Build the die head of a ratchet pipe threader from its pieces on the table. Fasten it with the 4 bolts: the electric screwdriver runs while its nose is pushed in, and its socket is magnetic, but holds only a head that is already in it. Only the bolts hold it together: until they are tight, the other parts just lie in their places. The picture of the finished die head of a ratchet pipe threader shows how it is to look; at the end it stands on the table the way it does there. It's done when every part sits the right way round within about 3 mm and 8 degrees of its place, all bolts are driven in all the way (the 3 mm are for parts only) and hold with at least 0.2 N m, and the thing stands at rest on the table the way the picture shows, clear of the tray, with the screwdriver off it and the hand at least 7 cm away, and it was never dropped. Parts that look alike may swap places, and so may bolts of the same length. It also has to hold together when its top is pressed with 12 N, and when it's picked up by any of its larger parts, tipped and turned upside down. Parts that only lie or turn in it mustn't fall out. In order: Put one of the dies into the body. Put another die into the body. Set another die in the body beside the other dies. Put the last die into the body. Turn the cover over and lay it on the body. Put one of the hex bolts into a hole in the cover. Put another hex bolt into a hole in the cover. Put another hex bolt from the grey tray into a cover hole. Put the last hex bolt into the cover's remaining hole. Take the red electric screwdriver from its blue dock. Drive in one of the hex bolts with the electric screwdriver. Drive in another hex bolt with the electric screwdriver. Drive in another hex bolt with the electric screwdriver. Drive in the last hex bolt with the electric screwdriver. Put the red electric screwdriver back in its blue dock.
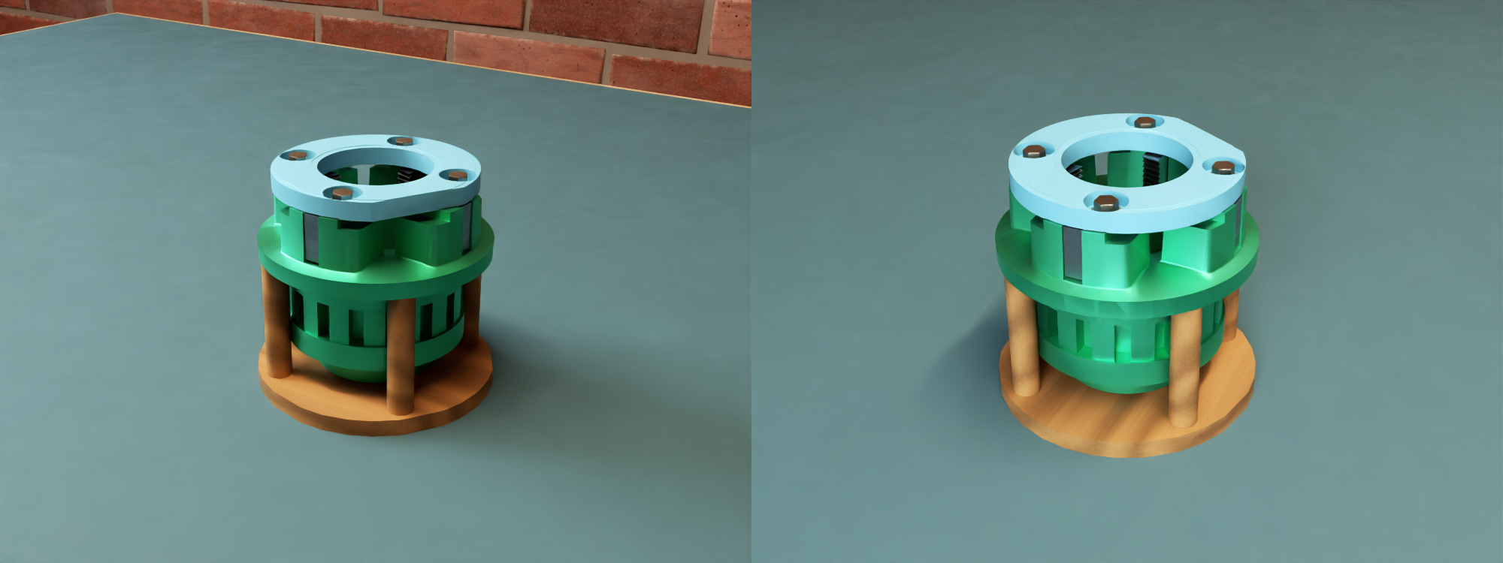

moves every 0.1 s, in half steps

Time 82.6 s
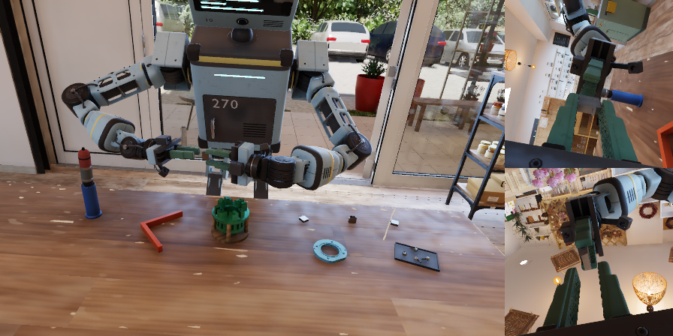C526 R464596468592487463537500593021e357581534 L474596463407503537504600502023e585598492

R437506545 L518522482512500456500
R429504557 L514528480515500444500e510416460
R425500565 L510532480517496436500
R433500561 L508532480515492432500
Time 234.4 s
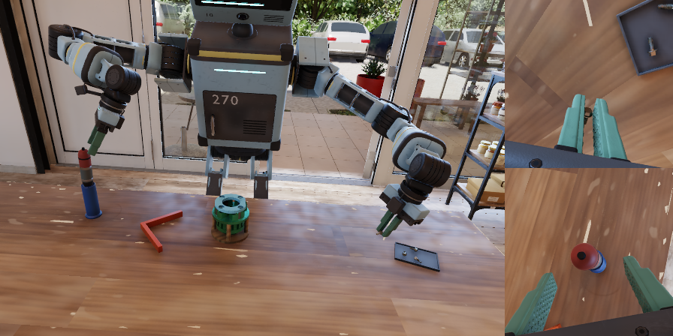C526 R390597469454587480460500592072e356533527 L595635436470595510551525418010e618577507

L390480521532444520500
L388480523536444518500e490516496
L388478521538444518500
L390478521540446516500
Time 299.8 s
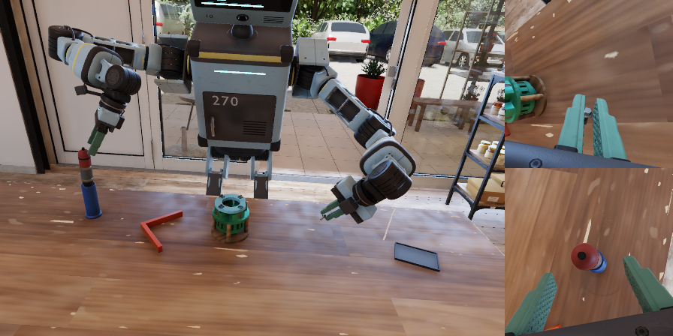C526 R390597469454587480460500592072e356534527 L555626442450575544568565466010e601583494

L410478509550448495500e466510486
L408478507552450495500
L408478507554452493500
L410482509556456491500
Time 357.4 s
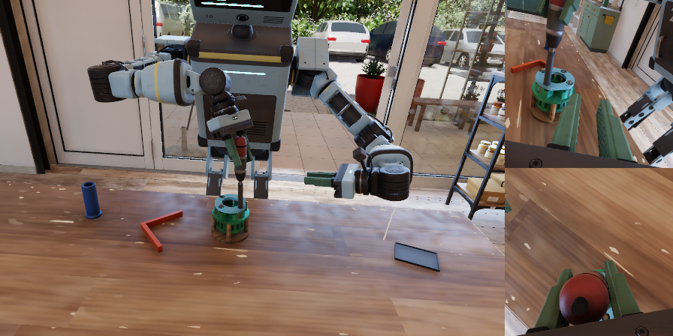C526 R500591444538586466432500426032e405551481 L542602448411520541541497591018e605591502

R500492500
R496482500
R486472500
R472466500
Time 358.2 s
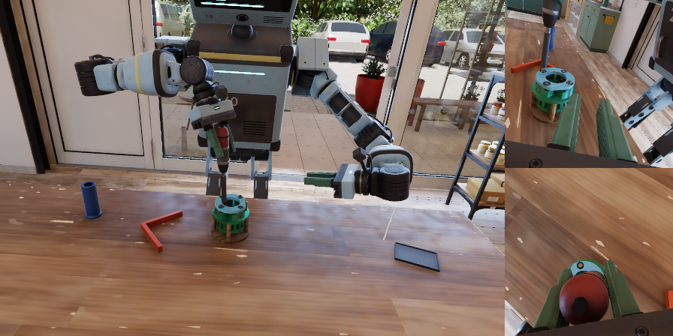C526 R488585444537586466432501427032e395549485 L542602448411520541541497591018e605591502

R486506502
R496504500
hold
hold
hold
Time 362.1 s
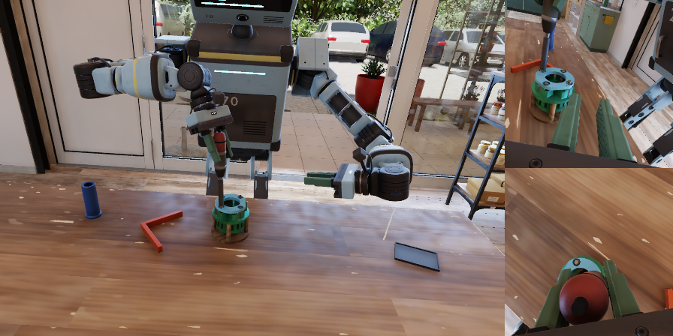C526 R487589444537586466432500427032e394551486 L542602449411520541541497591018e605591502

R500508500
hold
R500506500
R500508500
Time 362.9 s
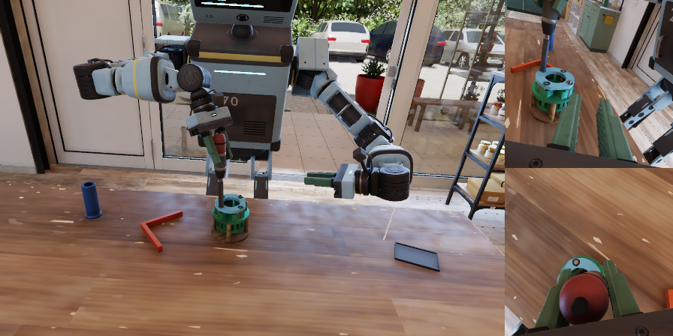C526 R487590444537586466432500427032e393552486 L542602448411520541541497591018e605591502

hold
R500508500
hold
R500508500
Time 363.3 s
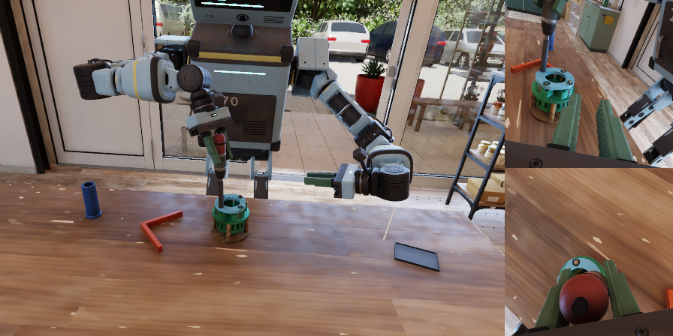C526 R487590444537586466432500427032e393552486 L542602448411520541541497591018e605591502

R500510500
hold
hold
hold
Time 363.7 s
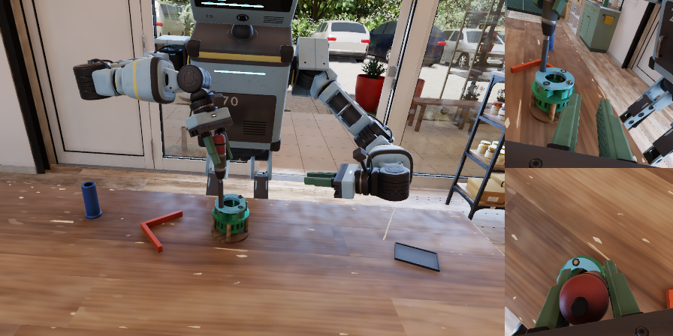C526 R487590444537586466432500427032e393552486 L542602448411520541541497591018e605591502

hold
hold
R502510500
hold
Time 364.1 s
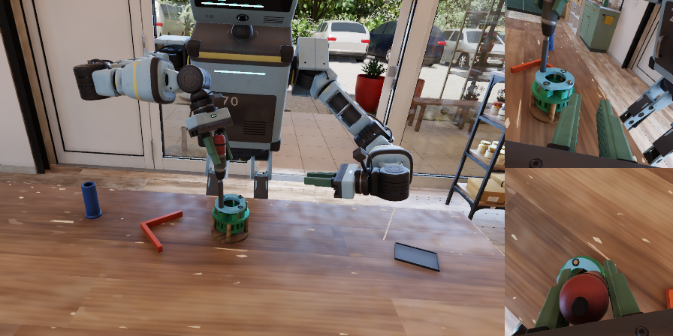C526 R487591444537586466432500427032e393552486 L542602448411520541541497591018e605591502

hold
R500508500
hold
hold
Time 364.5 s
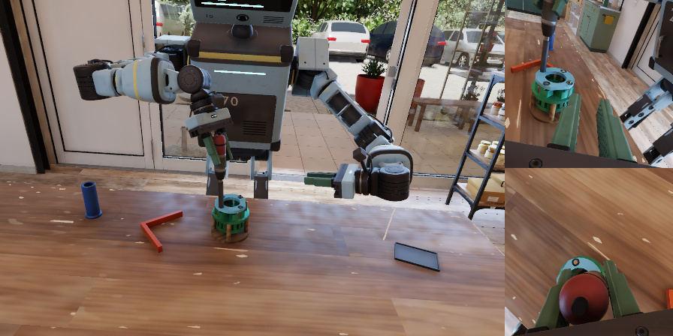C526 R487591444537586466432500427032e393552486 L542602448411520541541497591018e605591502

R500510500
hold
hold
hold
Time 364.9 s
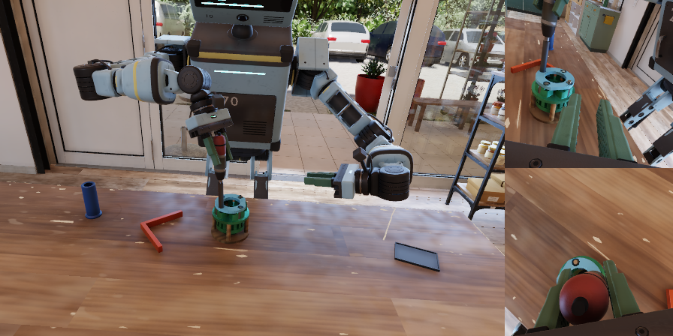C526 R487591444537586466432500427032e393552486 L542602448411520541541497591018e605591502

hold
R500510500
hold
hold
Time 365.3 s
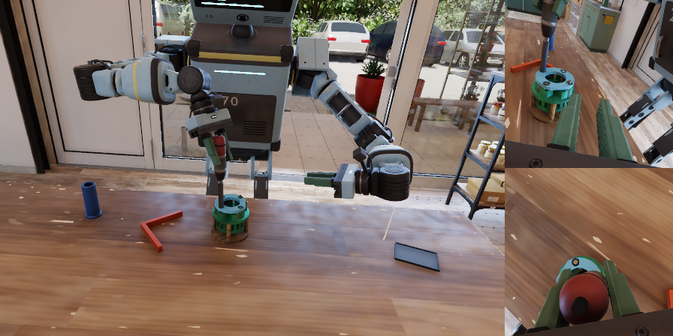C526 R487591444537586466432500427032e393552486 L542602448411520541541497591018e605591502

hold
hold
R500510500
R500510500
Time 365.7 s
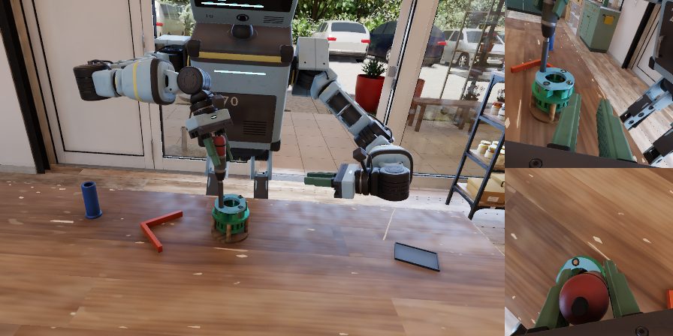C526 R487591444537586466432500426032e393552486 L542602448411520541541497591018e605591502

hold
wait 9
R500508500
R500504500
R500494500
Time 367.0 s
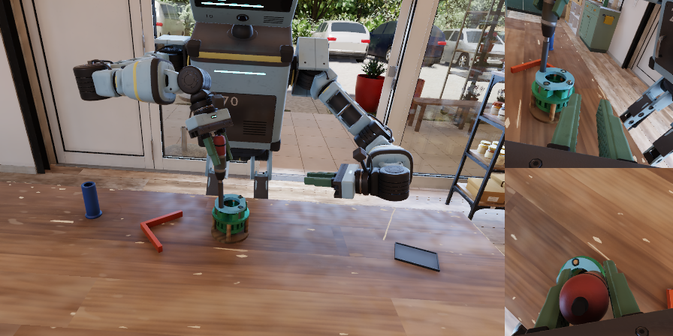C526 R487591444537586466432500427032e393552486 L542602448411520541541497591018e605591502

R502486502
R506476506
R516464516
R530470534
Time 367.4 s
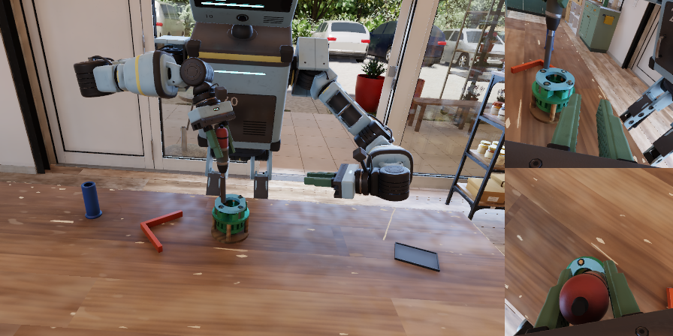C526 R489586446537586466432500427032e395550485 L542602448411520541541497591018e605591502

R540484544
R545494549
R543500544
R532506534
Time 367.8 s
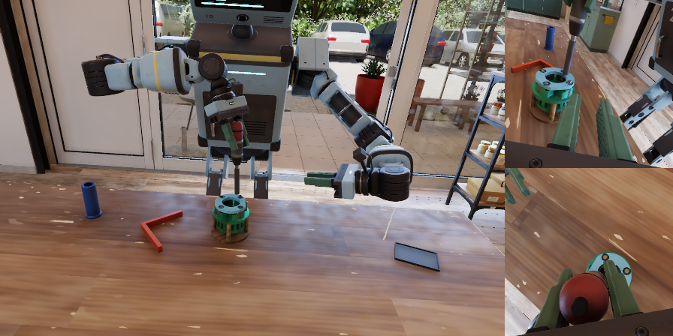C526 R498585456537586466432500427032e401548482 L542602448411520541541497591018e605591502

R518508520
R508506510
R502502504
R500500500
hold
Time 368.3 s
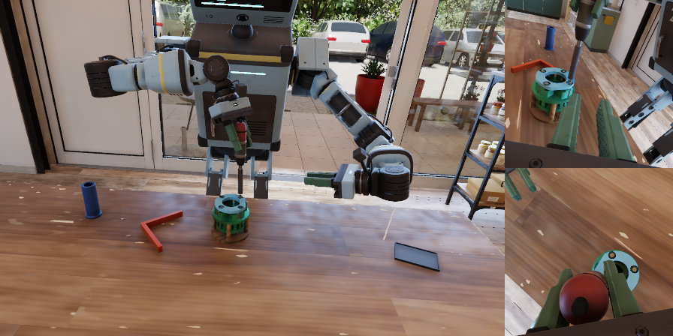C526 R500586458537586466432500427032e403549481 L542602448411520541541497591018e605591502

hold
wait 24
R500504502
R500508502
R500510500
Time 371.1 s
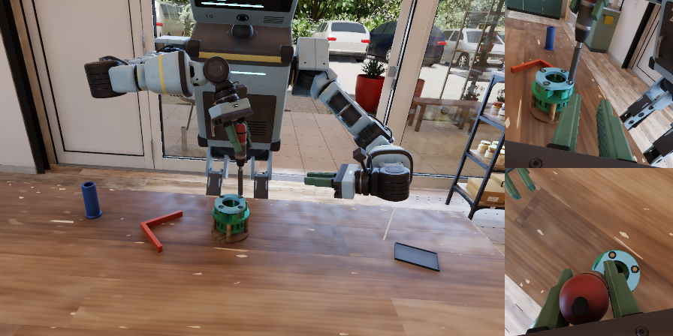C526 R500587458537586466432500427032e403549482 L542602448411520541541497591018e605591502

R500510500
R500510500
R500512500
hold
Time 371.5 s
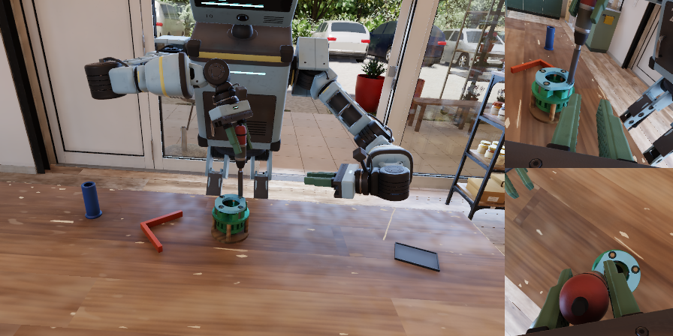C526 R500589458537586466432500427032e403550482 L542602448411520541541497591018e605591502

hold
R500508500
R500504500
R500508500
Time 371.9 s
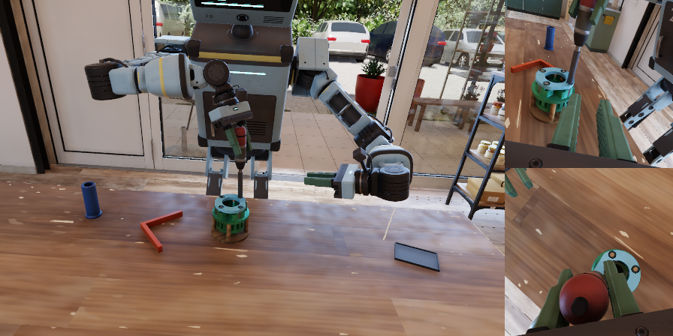C526 R500589458537586466432500427032e403550482 L542602448411520541541497591018e605591502

hold
R500508500
hold
R500508500
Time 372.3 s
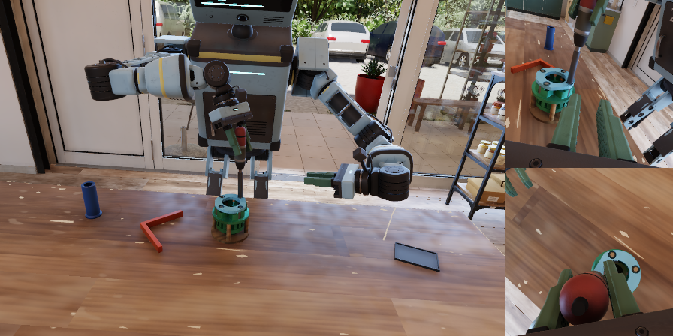C526 R500590458537586466432500427032e403551482 L542602448411520541541497591018e605591502

hold
R500510500
hold
hold
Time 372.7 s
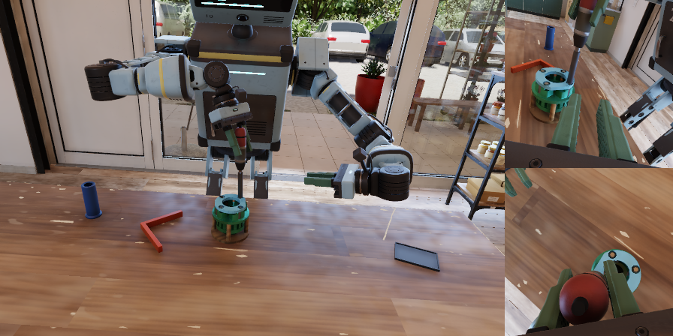C526 R500590458537586466432500427032e403551482 L542602448411520541541497591018e605591502

hold
hold
R500508500
R500510500
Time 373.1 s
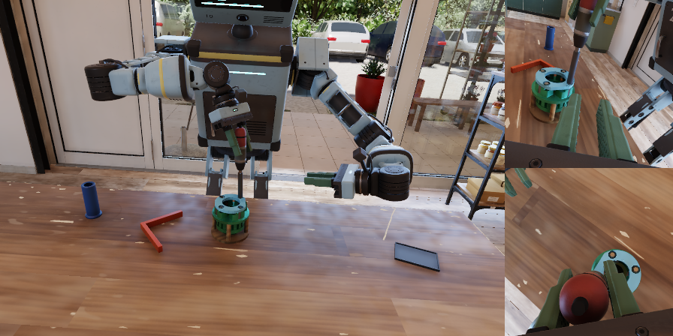C526 R500590458537586466432500427032e403551482 L542602448411520541541497591018e605591502

hold
R500508500
hold
R500508500
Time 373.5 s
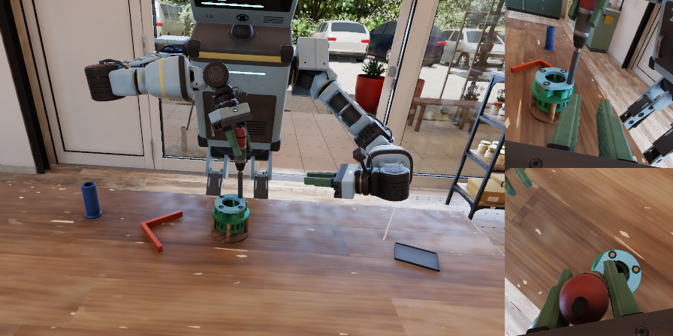C526 R500590458537586466432500427032e403551482 L542602448411520541541497591018e605591502

hold
R500510500
hold
R500508500
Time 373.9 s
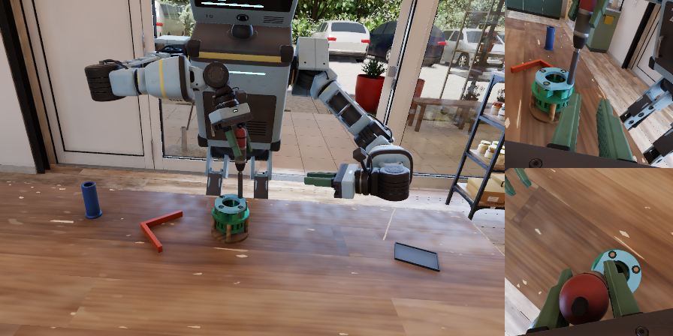C526 R500590458537586466432500427032e403551482 L542602448411520541541497591018e605591502

hold
R500508500
hold
R500510500
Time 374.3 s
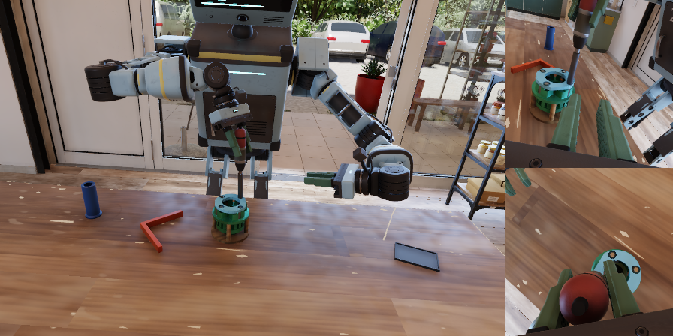C526 R500591458537586466432500427032e403551482 L542602448411520541541497591018e605591502

hold
hold
hold
hold
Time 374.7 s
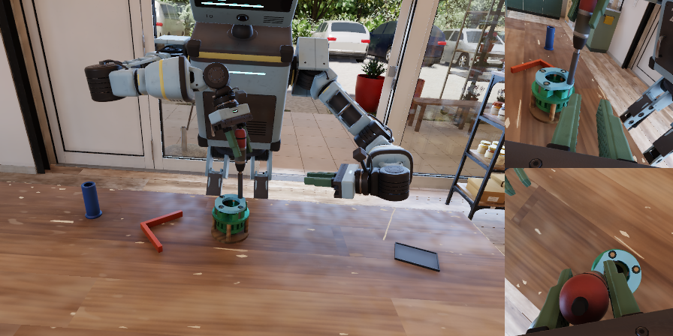C526 R500591458537586466432500427032e403551482 L542602448411520541541497591018e605591502

hold
R500508500
R500510500
hold
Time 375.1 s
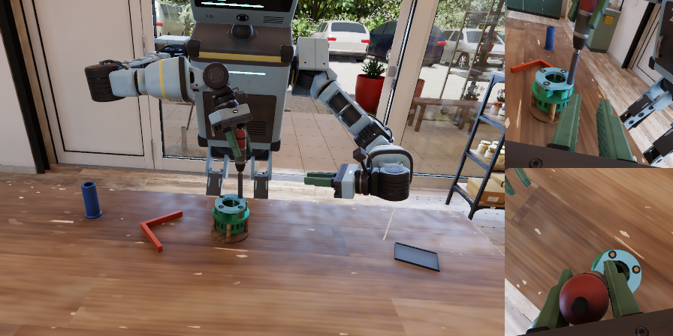C526 R500591458537586466432500427032e403551482 L542602448411520541541497591018e605591502

R500508500
hold
R500508500
hold
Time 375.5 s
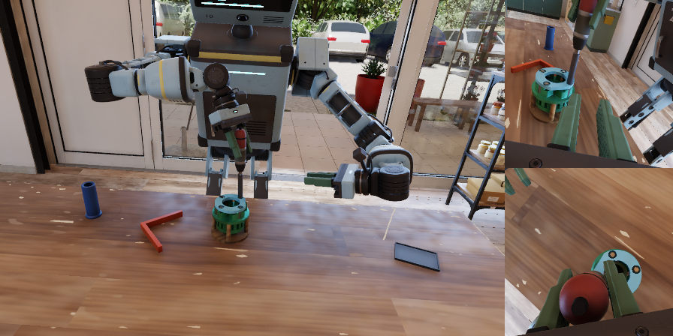C526 R500591458537586466433500426032e403552482 L542602448411520541541497591018e605591502

R500510500
hold
R500508500
hold
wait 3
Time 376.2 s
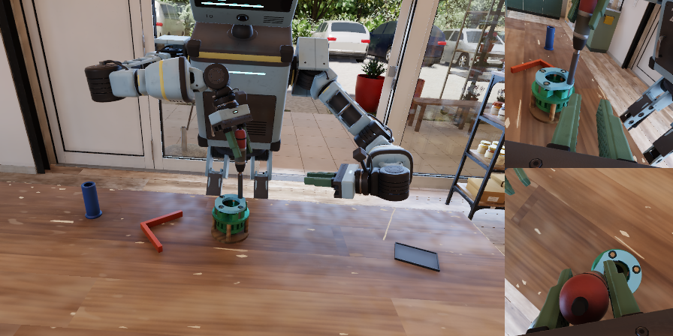C526 R500591458537586466432500427032e403552482 L542602448411520541541497591018e605591502

Re504540500
hold
hold
hold
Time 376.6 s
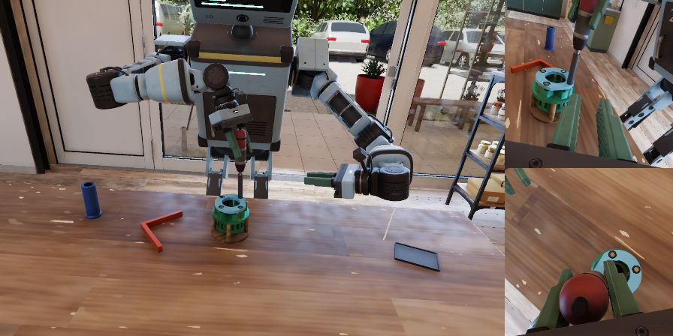C526 R500591458537586466432500427032e403556482 L542602448411520541541497591018e605591502

hold
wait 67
R500506500
R500498500
R500486500
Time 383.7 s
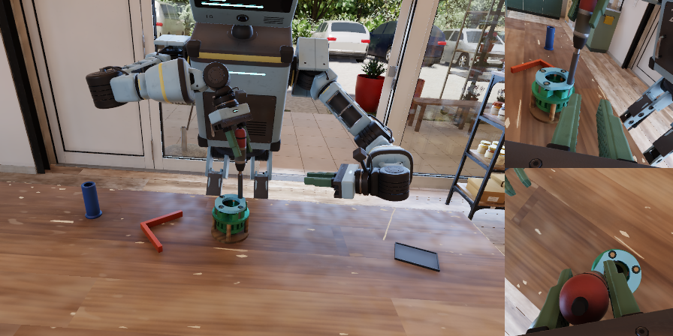C526 R500590458537586466432500427032e403556482 L542602448411520541541497591018e605591502

R498472500
R496452502502502500500
R480448504504508502500
R460454504506518502500
